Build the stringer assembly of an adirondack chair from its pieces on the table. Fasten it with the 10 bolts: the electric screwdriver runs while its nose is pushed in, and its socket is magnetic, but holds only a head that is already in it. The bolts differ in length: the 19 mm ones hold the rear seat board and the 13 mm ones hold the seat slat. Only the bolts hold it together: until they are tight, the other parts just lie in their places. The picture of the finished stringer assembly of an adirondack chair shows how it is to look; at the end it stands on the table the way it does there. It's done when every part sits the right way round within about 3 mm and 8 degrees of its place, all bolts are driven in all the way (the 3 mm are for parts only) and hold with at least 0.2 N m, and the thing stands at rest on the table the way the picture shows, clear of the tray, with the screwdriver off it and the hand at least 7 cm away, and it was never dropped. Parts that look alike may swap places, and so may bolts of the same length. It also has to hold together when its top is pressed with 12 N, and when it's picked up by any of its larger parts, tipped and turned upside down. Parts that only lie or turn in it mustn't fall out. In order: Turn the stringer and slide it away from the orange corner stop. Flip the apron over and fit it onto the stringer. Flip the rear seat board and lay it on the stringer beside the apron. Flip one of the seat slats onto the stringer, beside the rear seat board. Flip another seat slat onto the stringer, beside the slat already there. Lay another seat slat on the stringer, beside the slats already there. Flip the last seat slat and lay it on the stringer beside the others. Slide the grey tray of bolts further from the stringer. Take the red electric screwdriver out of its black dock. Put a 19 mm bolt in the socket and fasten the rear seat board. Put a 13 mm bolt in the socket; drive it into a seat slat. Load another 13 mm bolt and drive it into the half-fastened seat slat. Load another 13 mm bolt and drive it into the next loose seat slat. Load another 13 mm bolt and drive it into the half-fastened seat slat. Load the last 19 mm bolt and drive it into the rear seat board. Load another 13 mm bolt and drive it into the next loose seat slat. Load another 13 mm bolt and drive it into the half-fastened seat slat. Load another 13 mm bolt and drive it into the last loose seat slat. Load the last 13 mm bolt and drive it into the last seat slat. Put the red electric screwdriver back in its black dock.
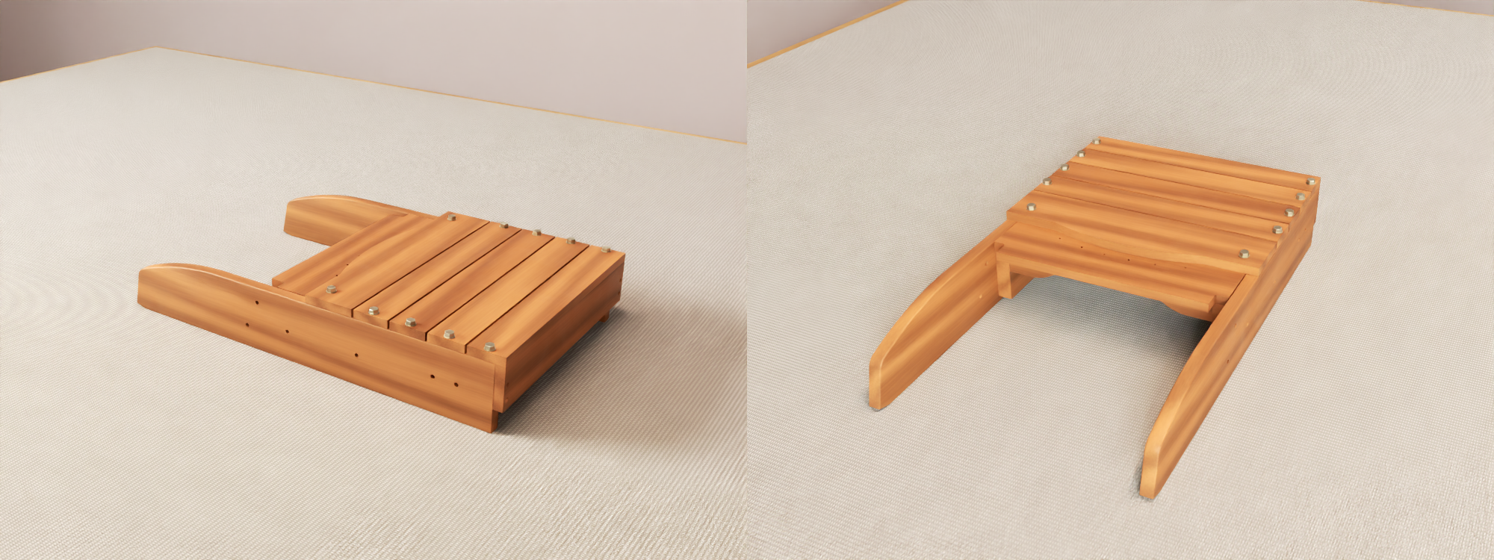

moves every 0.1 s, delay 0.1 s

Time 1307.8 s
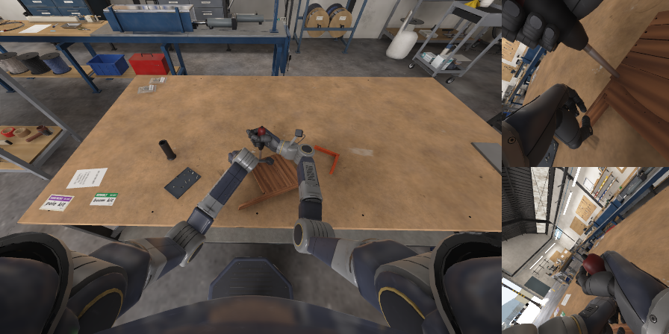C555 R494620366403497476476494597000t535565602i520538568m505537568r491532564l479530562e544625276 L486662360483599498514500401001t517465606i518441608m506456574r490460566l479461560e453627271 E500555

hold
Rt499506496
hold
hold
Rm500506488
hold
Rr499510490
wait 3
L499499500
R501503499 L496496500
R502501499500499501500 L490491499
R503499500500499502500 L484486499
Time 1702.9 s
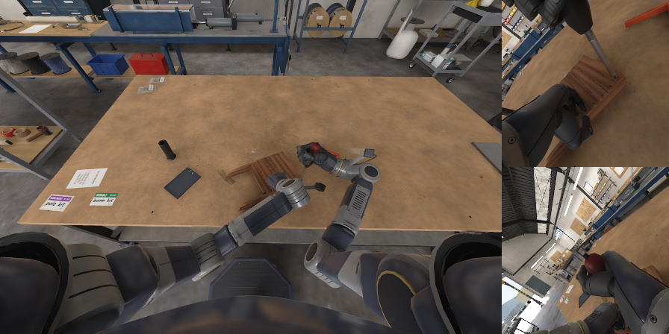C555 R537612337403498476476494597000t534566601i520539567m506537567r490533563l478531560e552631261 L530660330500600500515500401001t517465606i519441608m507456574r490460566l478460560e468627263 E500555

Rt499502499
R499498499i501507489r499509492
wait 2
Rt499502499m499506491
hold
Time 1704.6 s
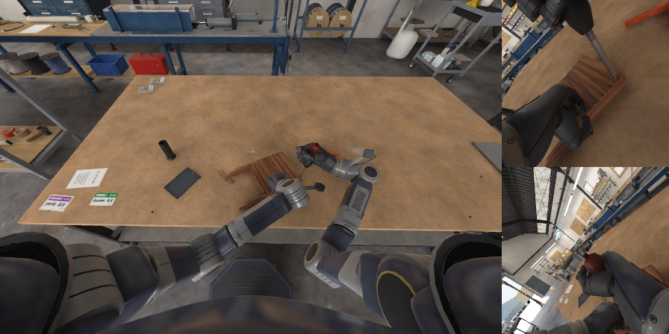C555 R537612337403498476476494597000t535565602i520539567m505537567r491533563l478531560e551631261 L530661330500600500515500401001t517465606i519441608m507456574r490460566l478460560e468627263 E500555

hold
Rl499510488
Rr498509492
R498499499
R496500499
R493501498m501507491
R489503498
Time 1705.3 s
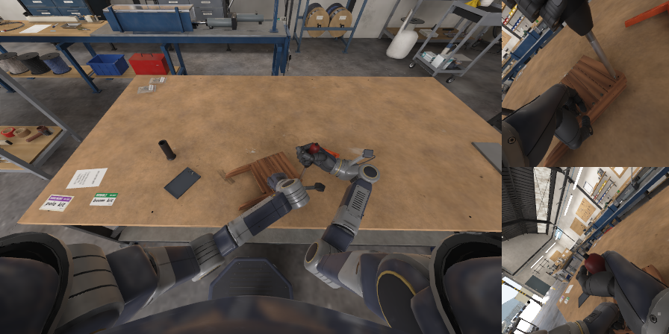C555 R536612337403498476476494597000t534565602i520539567m505537567r490533563l478531560e551631260 L530661330500600500515500401001t517465606i519441608m507456574r490460566l478460560e468627263 E500555

R488504498t500502499
R491504498
R494503499
hold
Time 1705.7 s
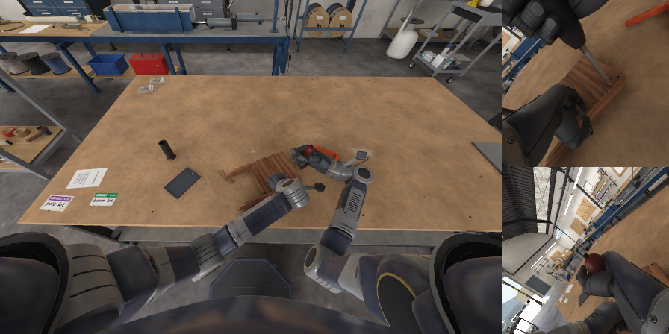C555 R532614337403498476476494597000t535565602i520539567m506538567r490533563l478531560e551632258 L530661330500600500515500401001t517465606i519441608m507456574r490460566l478460560e468627263 E500555

R498500498m500507491
Rr499509492
R499499499
Rm499506491
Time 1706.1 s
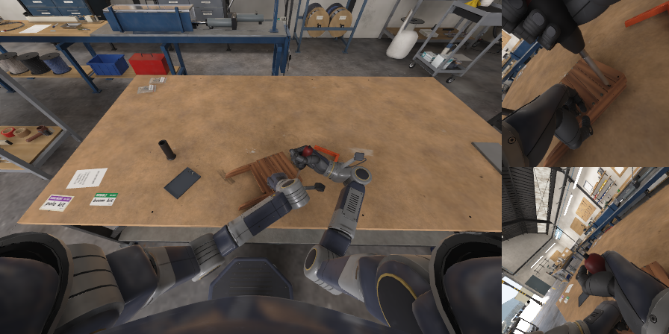C555 R532615337403498476476494597000t535565602i520539567m506538567r491533563l478531560e551632257 L530661330500600500515500401001t517465606i519441608m507456574r490460566l478460560e468627263 E500555

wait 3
Rr500509492
Rt499503499
hold
Rl500511488
Rt499503498
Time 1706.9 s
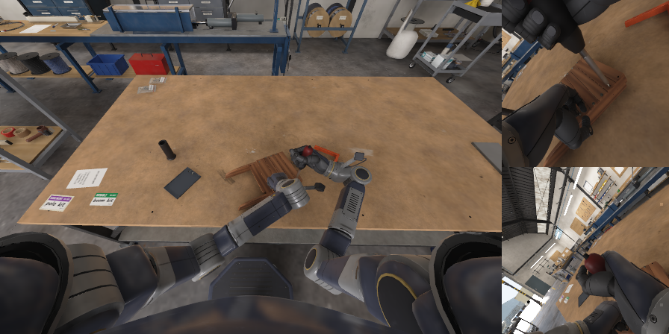C555 R532615337403498476476494597000t535565603i520539567m505537567r491533563l478531560e551632257 L530661330500600500515500401001t517465606i519441608m507456574r490460566l478460560e468627263 E500555

hold
R500499499t499503497r499509492
R500500499
Rm500507491
R499501498
R499502498r498509492
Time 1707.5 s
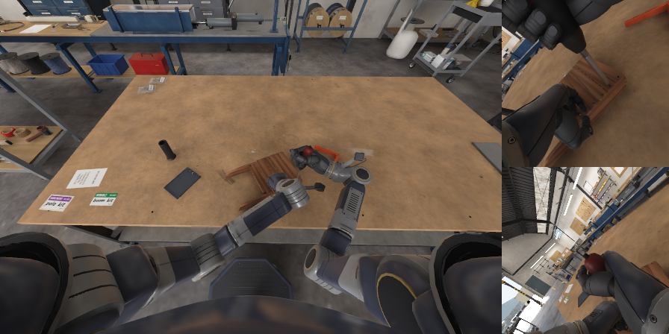C555 R532615337403498476476494597000t535566601i520539567m505538567r491533563l478531560e551632257 L530661330500600500515500401001t517465606i519441608m507456574r490460566l478460560e468627263 E500555

R499501499
R499500499
hold
Rt499502499
hold
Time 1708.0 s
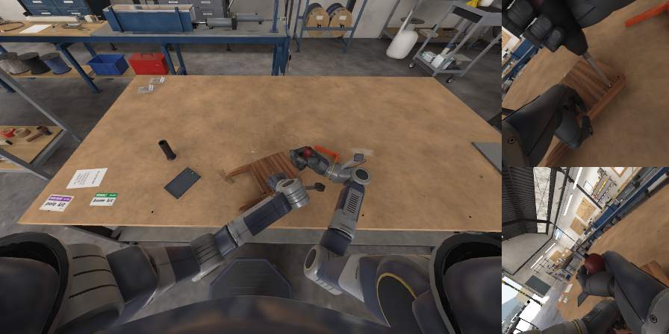C555 R532616337403498476476494597000t535565602i520539567m506538567r490533563l478531560e551632257 L530661330500600500515500401001t517465606i519441608m507456574r490460566l478460560e468627263 E500555

Rm501506491
hold
R499499499
R499500499
R499502499r499509492l499510488
R499503499m500506491
R499503499
R499502499
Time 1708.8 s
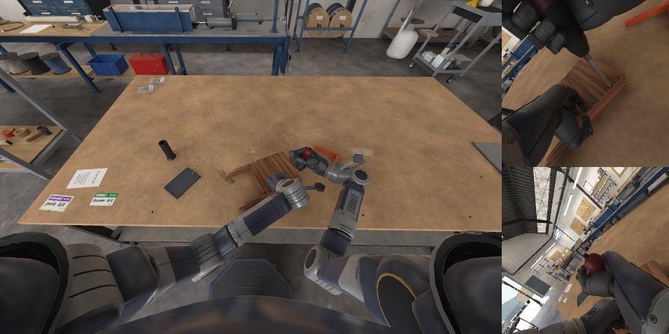C555 R532617337403498476476494597000t535565602i520539567m506538567r491533563l478531560e551632257 L530661330500600500515500401001t517465606i519441608m507456574r490460566l478460560e468627263 E500555

R499503499
R499503499m499506491
R499503499i501507490
R500504499 L500499500
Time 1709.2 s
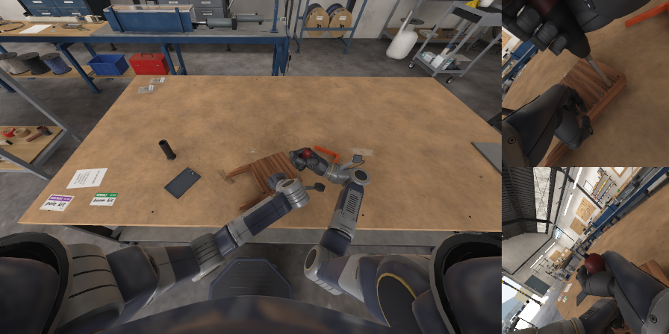C555 R532618337403499476476494597000t535565602i520539567m506538567r491533563l478531560e551632257 L530661331500600500515500401001t517465606i519441608m507456574r490460566l478460560e468627263 E500555

hold
R500503500
hold
hold
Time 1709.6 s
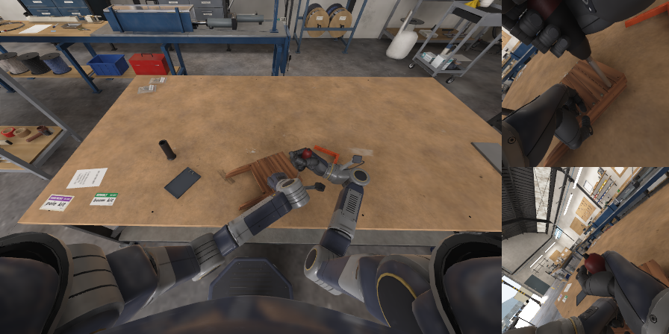C555 R532618337403499476476494597000t535565602i520539567m505538567r491533563l478531560e551632257 L530660331500600500515500401001t517465606i519441608m507456574r490460566l478460560e469627263 E500555

R500503499
Rr500509492
Rl499510487
R500503500
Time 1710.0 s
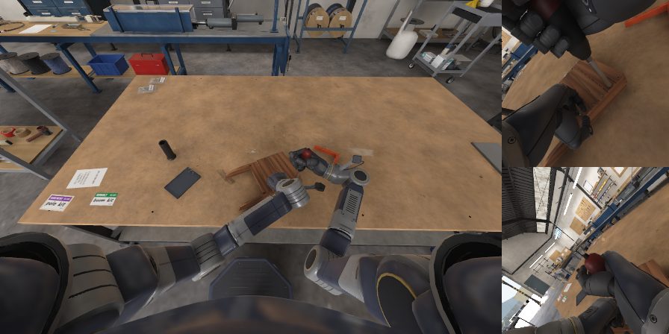C555 R532619337403499476476494597000t535565602i520539567m505538567r491533563l478531560e551632257 L530660331500600500515500401001t517465606i519441608m507456574r490460566l478460560e469627263 E500555

hold
R500503499m500506491
R500503499r499509492l500510488
hold
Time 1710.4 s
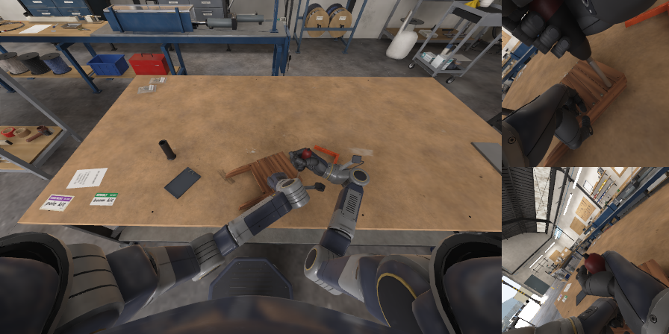C555 R532619337403499476476494597000t535565602i520539567m505537567r491533563l478531560e551632257 L530660331500600500515500401001t517465606i519441608m507456574r490460566l478460560e469627263 E500555

Rr498509492
hold
R500503499t499502499
hold
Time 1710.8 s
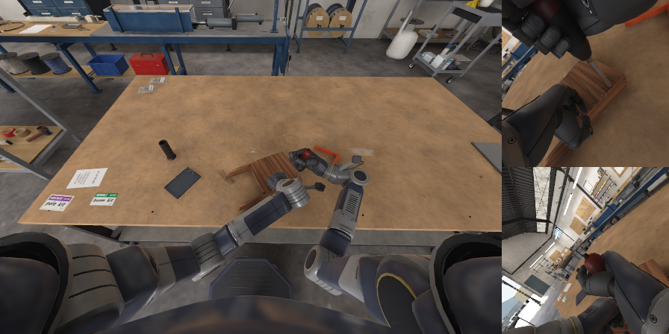C555 R532619337403499476476494597000t535565602i520539567m505538567r491533563l478531560e551632257 L530660331500600500515500401001t517465606i519441608m507456574r490460566l478460560e469627263 E500555

R500503500
R500503500
hold
R500503499
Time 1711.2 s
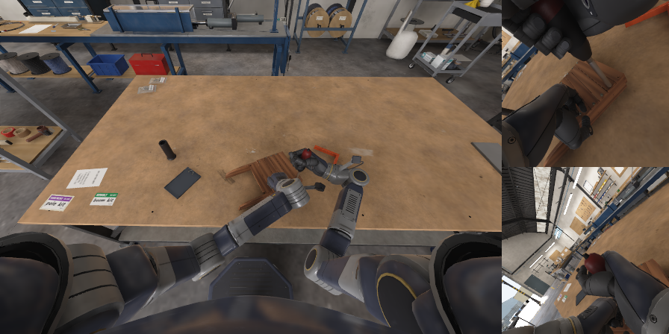C555 R532619337403499476476494597000t535565602i520539567m505538567r491533563l478531560e551632257 L530660331500600500515500401001t517465606i519441608m507456574r490460566l478460560e469627263 E500555

hold
R500503499
hold
R500503500
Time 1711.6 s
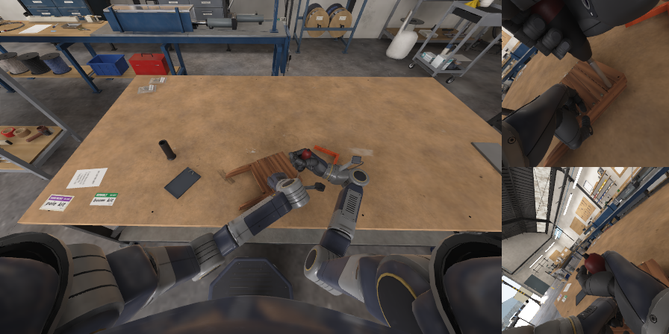C555 R532619337403499476476494597000t535565602i520539567m505538567r491533563l478531560e551632257 L530660331500600500515500401001t517465606i519441608m507456574r490460566l478460560e469627263 E500555

hold
R500503499
hold
R500504500
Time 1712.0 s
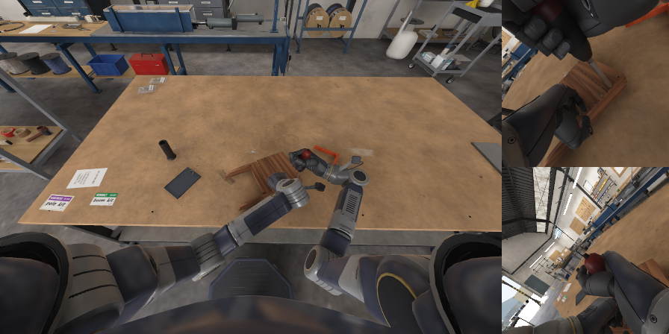C555 R532619337403499476476494597000t535565602i520539567m505538567r491533563l478531560e551632257 L530660331500600500515500401001t517465606i519441608m507456574r490460566l478460560e469627263 E500555

hold
Rl499510488
hold
hold
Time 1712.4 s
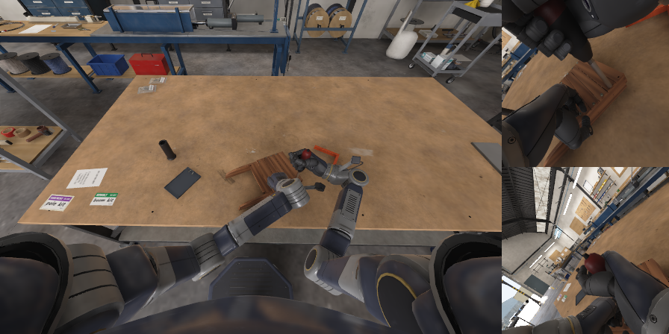C555 R532620337403499476476494597000t535565602i520539567m505538567r491533563l478531560e551632257 L530660331500600500515500401001t517465606i519441608m507456574r490460566l478460560e469627263 E500555

hold
hold
R500504499
hold
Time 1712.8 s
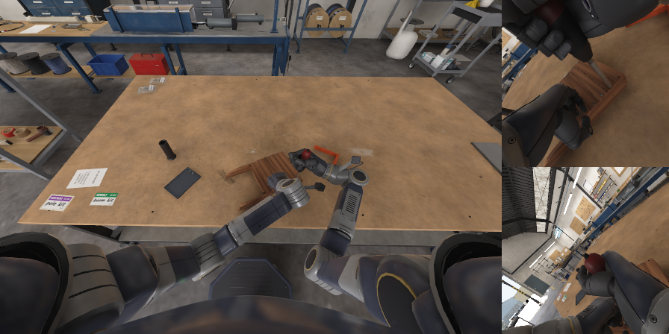C555 R532620337403499476476494597000t535565602i520539567m505537567r491533563l478531560e551632257 L530660331500600500515500401001t517465606i519441608m507456574r490460566l478460560e469627263 E500555

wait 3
Rl500510488
hold
hold
R500502500 L497498499
L494495499
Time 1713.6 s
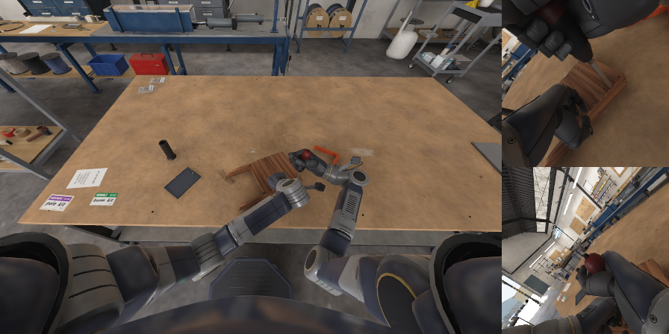C555 R532620337403499476476494597000t535565602i520539567m505537567r491533563l478531560e551632257 L530660331500600500515500401001t517465606i519441608m507456574r490460566l478460560e469627263 E500555

R501500500 L489490500
R503498501499500502500 L483486500
R507497503498500505500 L476485501
R511497504497500508500 L471486502
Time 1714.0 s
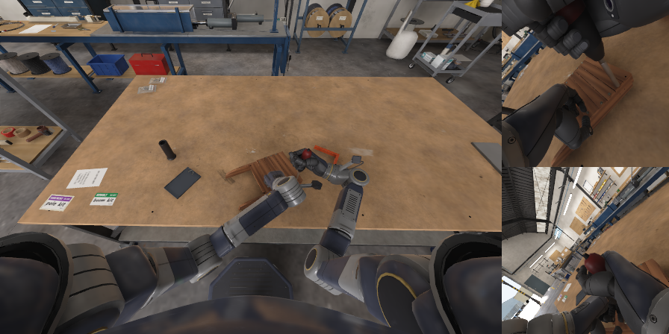C555 R532619337403498476476494597000t535565602i520539567m505537567r491533563l478531560e551632258 L525656331500600500515500401001t517465606i519441608m507456574r490460566l478460560e466628262 E500555

R514497505496500510500i500507489r499509493 L465490505500501500500
R516498506495500511500 L459495508
R516499507495500511500 L456499509500501500500
R517499507495500511500 L455501510500501500500
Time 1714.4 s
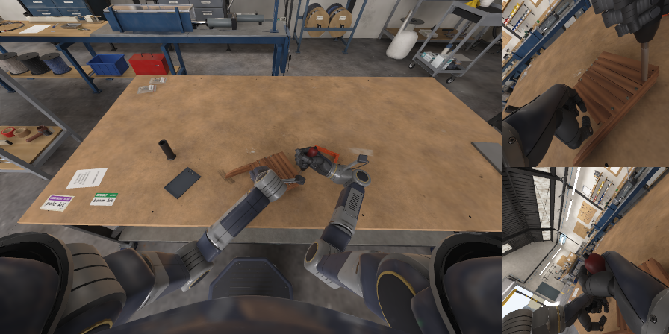C555 R538617340404483477477497597000t535565602i520539567m505537567r491533563l478531560e552631261 L510652333500600500514500401001t517465606i519441608m507456574r490460566l478460560e459631258 E500555

R517500506496500511500l500509488 L454501511500501500500
R515501506496500510500r499509492 L454501510500502500500
R511501504497500507500 L454501510
R506501502499500504500 L453501511500501501500
